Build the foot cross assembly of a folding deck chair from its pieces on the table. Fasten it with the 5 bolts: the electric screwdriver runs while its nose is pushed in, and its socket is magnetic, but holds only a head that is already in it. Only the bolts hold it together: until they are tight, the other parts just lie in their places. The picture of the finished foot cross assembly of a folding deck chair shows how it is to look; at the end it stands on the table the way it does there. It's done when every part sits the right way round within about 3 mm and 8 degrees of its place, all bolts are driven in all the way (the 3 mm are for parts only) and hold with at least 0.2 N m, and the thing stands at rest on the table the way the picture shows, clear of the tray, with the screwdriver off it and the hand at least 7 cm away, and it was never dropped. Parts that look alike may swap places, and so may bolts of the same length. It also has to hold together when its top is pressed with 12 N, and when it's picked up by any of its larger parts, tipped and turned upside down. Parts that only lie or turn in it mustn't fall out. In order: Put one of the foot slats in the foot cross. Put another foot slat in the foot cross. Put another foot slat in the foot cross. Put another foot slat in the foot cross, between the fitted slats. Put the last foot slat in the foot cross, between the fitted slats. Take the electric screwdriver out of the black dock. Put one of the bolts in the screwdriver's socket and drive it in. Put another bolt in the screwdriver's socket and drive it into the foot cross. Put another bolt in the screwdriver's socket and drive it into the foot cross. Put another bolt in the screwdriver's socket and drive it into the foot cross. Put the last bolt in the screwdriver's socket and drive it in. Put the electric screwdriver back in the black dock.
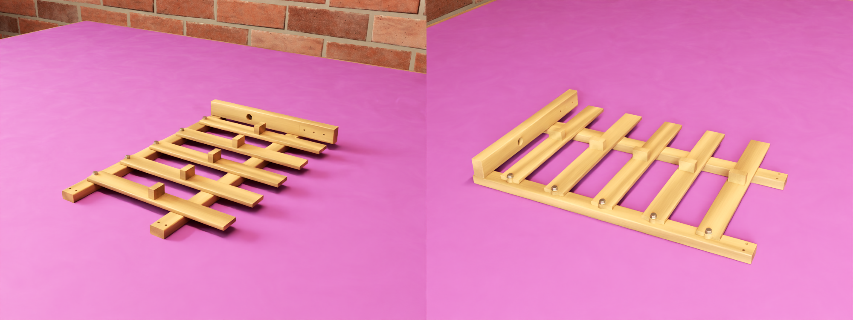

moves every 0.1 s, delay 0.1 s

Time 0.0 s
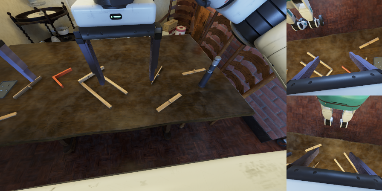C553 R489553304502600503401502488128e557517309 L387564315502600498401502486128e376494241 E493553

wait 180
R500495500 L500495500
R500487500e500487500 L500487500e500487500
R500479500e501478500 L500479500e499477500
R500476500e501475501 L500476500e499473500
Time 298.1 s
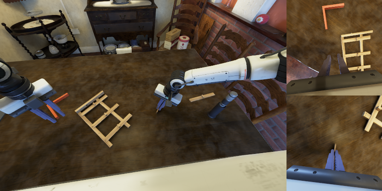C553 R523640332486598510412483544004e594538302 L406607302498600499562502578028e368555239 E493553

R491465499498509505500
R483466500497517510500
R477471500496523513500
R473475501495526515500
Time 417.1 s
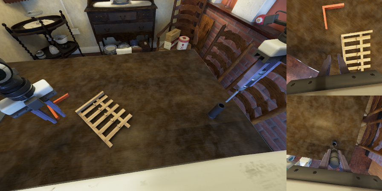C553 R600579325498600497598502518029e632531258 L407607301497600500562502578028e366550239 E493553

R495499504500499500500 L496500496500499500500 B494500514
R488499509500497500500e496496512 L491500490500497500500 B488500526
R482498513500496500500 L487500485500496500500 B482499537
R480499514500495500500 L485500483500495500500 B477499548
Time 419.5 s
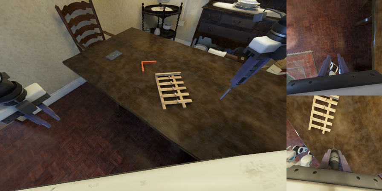C553 R594579330498600496597503523029e631530261 L402608296497600499558502581028e365547236 E493553

R483499513501496499500 L488500486500496500500 B499500565
R485498510501497500500 L490500488500497500500 B499501570
R488499508500497500500 L493500489500497500500 B500500573
R491499506500498500500 L495500492 B500500575
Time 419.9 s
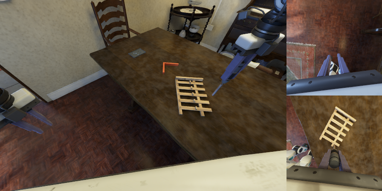C553 R587579335499600497596502529029e628530267 L397607290497600499553502585028e363542229 E493553

R495500504 L497500496500499500500 B500500574
B500500572
R502499499 L501500501 B500500568
R506499496501501500500 L504500504500501500500 B500500562
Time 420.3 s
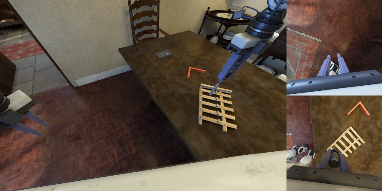C553 R585579336499600496595502530029e626530270 L396608289498600499552502586028e362540226 E493553

R510499493501502501500 L506500508500502500500 B500500554
R513499491500503501500 L508499511500503500500 B500500544
R515499489500503500500 L510499513499504501500 B500500534
R517499487500504500500 L512500514499504501500 B500500523
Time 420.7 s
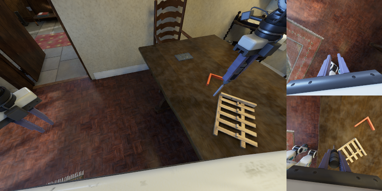C553 R590579333498600497596503527029e628530268 L399607292498600499555502584028e363543228 E493553

R519500485500505500500 L513500515500504500500 B500500512
R519500484500505500500 L513500516500505500500 B503500503
R517499486499504500500 L513500514500505500500 B509500500
R511500491499503500500 L508501510 B517500499
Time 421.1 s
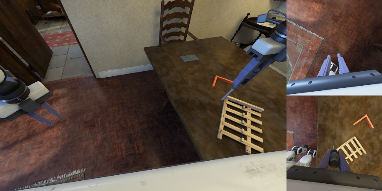C552 R598579327498600498598502520029e631531261 L405607300498600499561502579028e365548235 E493553

R505500496 L504501506500501500500 B526500500
B534500500
R500500500 L500501501 B541500500
B548500500
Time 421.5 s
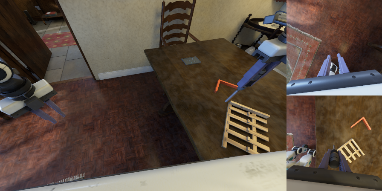C552 R600579325498600497598502518029e633531256 L407607301497600499562502578028e367550237 E493553

B553500501
B558500501
B562500500
B565500500
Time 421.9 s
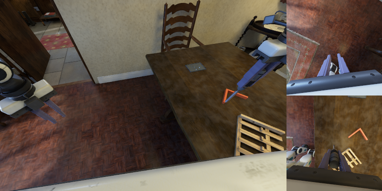C552 R600579325498600497598502518029e633531254 L407607301497600499562502578028e367550236 E493553

B567500500
B568500500
B568500500
B567500500
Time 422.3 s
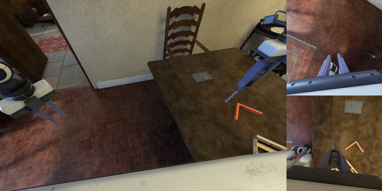C553 R600579325498600497598502518029e633531254 L407608301497600499562502578028e367550235 E493553

R500499500 B564500500
B560500500
B556500500
B551500500
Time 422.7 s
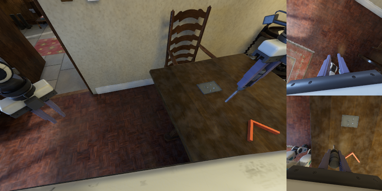C553 R600579325498600497598502518029e633531254 L407608301497600499562502578028e367550236 E493553

B545500500
B538500500
B530500500
B522500500
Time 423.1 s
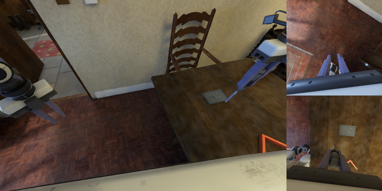C553 R600579325498600497598502518029e633531256 L407608301497600499562502578028e367550237 E493553

B514500500
B506500500
hold
hold
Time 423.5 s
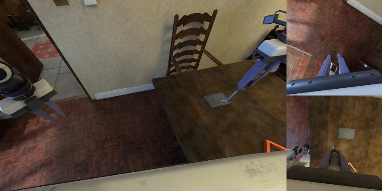C553 R600579325498600497598502518029e632531257 L407608301497600499562502578028e367550239 E493553

hold
hold
hold
hold
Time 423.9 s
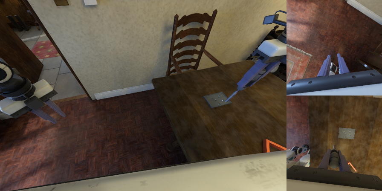C553 R600579325498600497598502518029e632531257 L407608301497600499562502578028e366550239 E493553

hold
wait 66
R501499499 L501500501 B500500496
R504499496500501500500 L503500503500501500500 B501500490
R507499493500502500500 L506500506500502500500 B502500483
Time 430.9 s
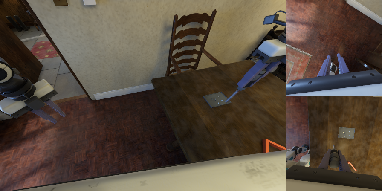C553 R601579324498600497598502518029e632531258 L407608302498600499562502578028e367550239 E493553

R509500492500503500500 L508500508500502500500 B503500477
R510500491500503500500 L508500509500503500500 B503500471
R511499490500502500500 L508500509500503500500 B504500465
R510499489500502500500 L509500508500503500500 B505500459
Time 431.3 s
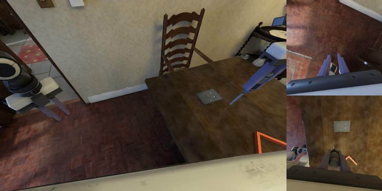C553 R605579320498600497599502514029e633531254 L410608305498600499565502576028e368552241 E493553

R510499490500503500500 L509500508 B505500453
R510499491500503500500 L509500508500502500500 B505499448
R509499490500502500500 L508499507501503500500 B506499443
R508500491499502500500 L507499507501503501500 B507500439
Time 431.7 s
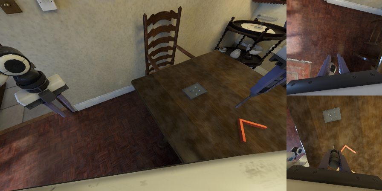C553 R609579316498600498599502510029e634532250 L414608309498600499568502573028e370554245 E493553

R506500492499502500500 L507500506500502500500 B508500434
R506499493500502500500 L506501506500502500500 B508500431
R506499493500502500500 L506500505 B508499427
R506499493500502500500 L506499504500501500500 B508499424
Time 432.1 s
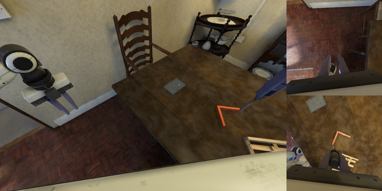C553 R612579312498600497600502507029e635532246 L417608311497600499571502571028e372555248 E493553

R505499494 L505499504500502500500 B508499422
R504499495500501500500 L504500504 B509500421
R503499496 L503500502 B509500419
R501499497500501500500 L502500502 B509499418
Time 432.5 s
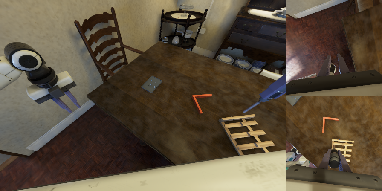C553 R615579310498600497600502505029e635532243 L419607313497600499572503569028e374556251 E493553

R502500498 L502500501501501500500 B509499418
R502500499 L502500501 B509499418
L500501500500500500500 B509499419
R499499500 B509500420
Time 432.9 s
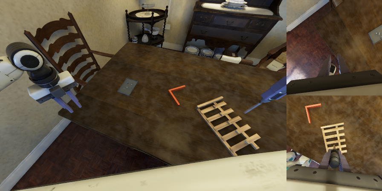C553 R615579309498600497600502504029e635532242 L420608314497600500573502569028e374556251 E493553

R498499501 L498500499 B509500422
R497499502 L497499498 B508499424
R497499504500499500500 L497500497500499500500 B508499427
R497499504 L497500496 B508500430
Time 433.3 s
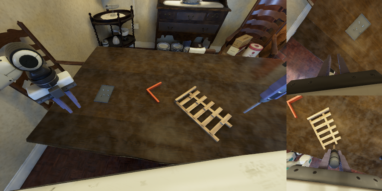C553 R614579310498600497600502504029e636532242 L419608313497600499572503569028e374556251 E493553

R495499505500499500500 L495500496501498500500 B507500434
R494499506500498500500 L494500496 B507499438
R495499507500498500500 L495499495500498500500 B506499443
R494500508500498500500 L494500495 B506500448
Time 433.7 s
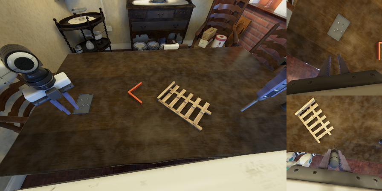C553 R612579313498600497600503507029e635532245 L417608311497600500571502571028e373555250 E493553

R492499507500498499500 L492500494500498500500 B505500453
R492498507500498499500 L492500493500498500500 B505500458
R492499509500498500500 L493500492500498500500 B504500464
R492500510500498501500 L492500492500497500500 B503500470
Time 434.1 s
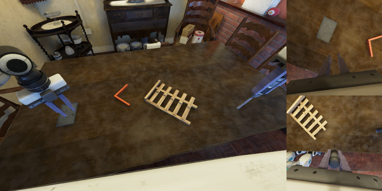C553 R609579316498600497599502510029e635532248 L414607309497600499568503573028e371554248 E493553

R490499509500497500500 L491500492500497500500 B502500476
R490499509500497500500 L491500492500498499500 B502500482
R490499510500497500500 L491500492500497499500 B502500489
R489499511500497500500 L491500491500497500500
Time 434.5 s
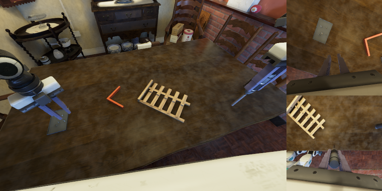C553 R605579320498600497599503514029e634531252 L410608305498600499565502576028e369553244 E493553

R489499510500497499500 L491500491500497500500
R491499507 L493500492500498500500
R495499504501499500500 L497500496500499500500
L499500499
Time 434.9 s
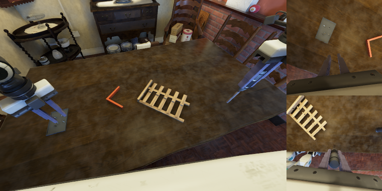C553 R601579324499600497598502518029e633531257 L407608301497600499562502578028e367551240 E493553

hold
R500499500
hold
L500500499
hold
L500500500
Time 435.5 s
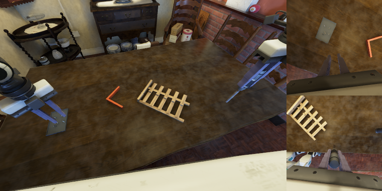C553 R601579325498600497598502518029e632531257 L407607301498600499562502578028e367551239 E493553

hold
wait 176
L499501501500497500500
L497503503500492500503
L494505505500486500500
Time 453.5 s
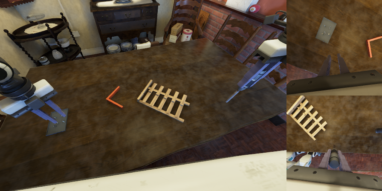C553 R601579325498600497598502518029e632531257 L407608301498600499561502579028e367551239 E493553

L492506506500480500497
L490507508500476500500
L488508510500473500492
L487509510500471500500
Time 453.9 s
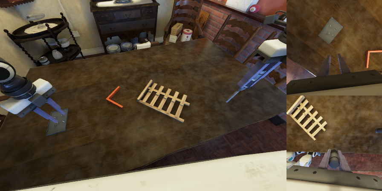C553 R601579325498600497598502518029e632531257 L403610304498600498535503593031e367552240 E493553

L488509509501470500500
L488509509501471501500
L487509509500471501497
L488509510500471500500
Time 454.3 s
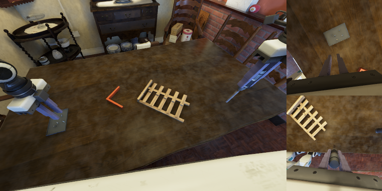C553 R601579325498600497598502518029e632531257 L398614309499600498491502600023e368554240 E493553

L488509510500471500500
L489509509500470500500
L489509509500470500497
L488508509501471500507
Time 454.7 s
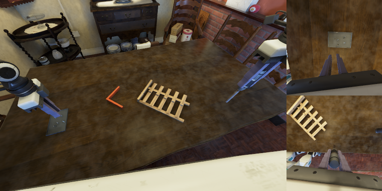C553 R601579325498600497598502518029e632531257 L393619313501600497447503585020e369556242 E493553

L487508510501471501500
L487509510500471501500
L488509509500471500497
L488509509500471500507e503502505
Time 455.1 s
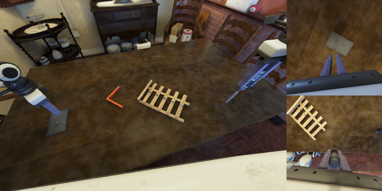C553 R601579325498600497598502518029e632531257 L387622318501600497415503553017e371558244 E493553

L487509509500471500505
L487509509500470500500
L487509510501470501506
L488511510501472501500
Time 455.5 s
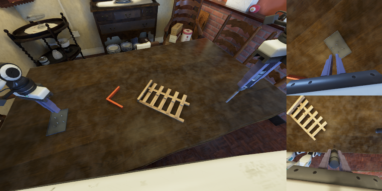C553 R601579325498600497598502518029e632531257 L382627322503600498400503509014e373560247 E493553

L489515509500474500500
L491520507500478500500
L494524505500484500500
L496524502500491501500
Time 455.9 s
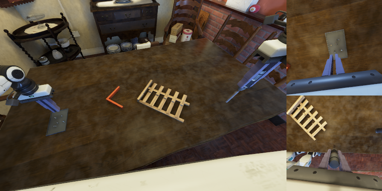C553 R601579325498600497598502518029e632531257 L377633326503600499405503469010e376564250 E493553

L498520501501497501500
L500512500
L500505500
hold
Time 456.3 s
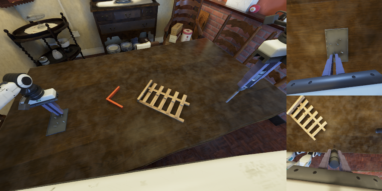C553 R601579325498600497598502518029e632531257 L376642327503600499408502462010e378567251 E493553

hold
hold
hold
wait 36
R494499500 L500502500500499500500
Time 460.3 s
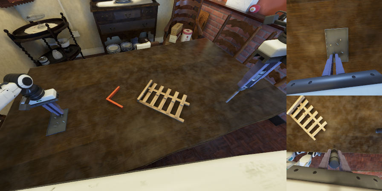C553 R601579325498600497598502518029e632531257 L376642327503600500408502462010e378567251 E493553

R486498500 L499505499500498500500
R475497501 L499507499500498500500
R464496502 L500507500
R457496502 L500506500
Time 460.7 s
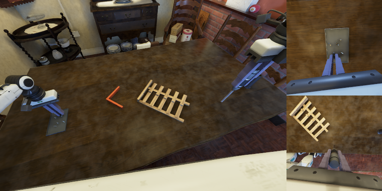C553 R592578325499600497598502518029e631531260 L376644327503600500409502460010e378567251 E493553

R453495502 L500505499
R451494501 L500503500
R450494500 L500502500500500500490
R450495501e478494531
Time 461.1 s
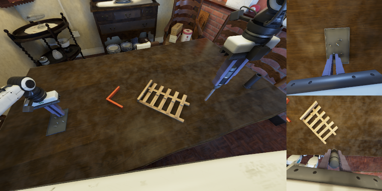C553 R571576326499600497598502518029e625531273 L376646327503600500409502460010e379568252 E493553

R449496501
R449496501
R450496502
R450496502e468488526
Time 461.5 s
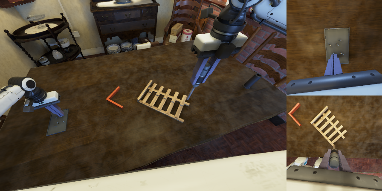C553 R548575326499600497598502518029e614529287 L375646326502600499409502460001e379568252 E493553

R451496502e467483523 Le499500501
R451494502
R449495502
R449496501
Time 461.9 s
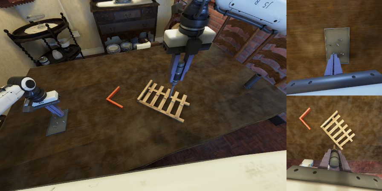C553 R526573327499600497598502518029e598523299 L376646327503600500409502460002e379568252 E493553

R449495502
R450495503
R451496503
R450496502
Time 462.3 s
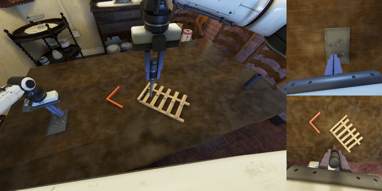C553 R503571328499600497598502518029e578521307 L376646327503600500409502460002e379568252 E493553

R449495502
R449494502
R449494502
R453495502
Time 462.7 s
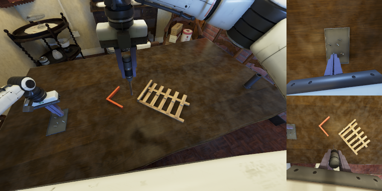C553 R481569329499600497598502518029e556518309 L376646327503600500409502460002e379568252 E493553

R459496502
R468497502
R477497502
R487497502
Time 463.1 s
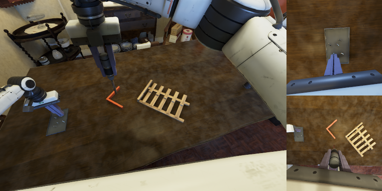C553 R464568330499600497598502518029e537517305 L376646327503600500409502460002e379568252 E493553

R495498501
hold
hold
hold
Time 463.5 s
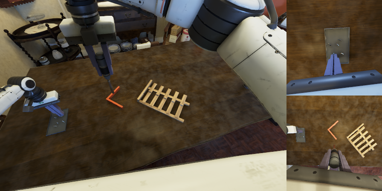C553 R462567330498600497598502518029e533516304 L376646327503600500409502460002e379568252 E493553

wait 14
L500498500
L500491500
L502480500500499499500
L506470499499498497500
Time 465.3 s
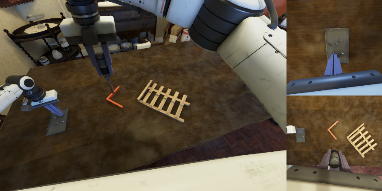C553 R462567330498600497598502518029e533516304 L376643326503600500409503459002e378567251 E493553

L517469500499494492500
L533476501498488484500
L545484502496484479500
L550489502494483477500
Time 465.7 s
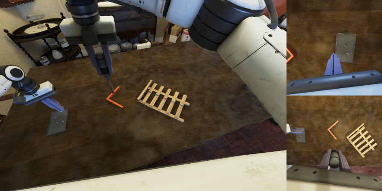C553 R462567330498600497598502518029e533516304 L386631327520598499417517447002e377565251 E493553

L550491502493484477500
L550491502492484477500
L551491502491484477500e508510504
L551490501489486477500
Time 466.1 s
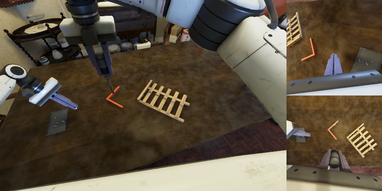C553 R462567330498600497598502518029e533516304 L409627328553585498442534426002e381569254 E493553

L551489501488487477500
L551489501487487477500
L549489501486488478500
L547488501485490478500
